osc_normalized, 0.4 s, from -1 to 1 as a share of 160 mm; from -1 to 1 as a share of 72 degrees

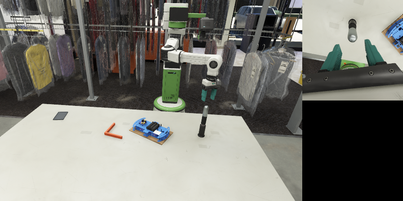R 916 199 293, 0 -1 -100, 42 -91 0, 56. Base. Camera 1980 -78 810, -88 -7 -46, -8 100 2

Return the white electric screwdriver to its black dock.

done
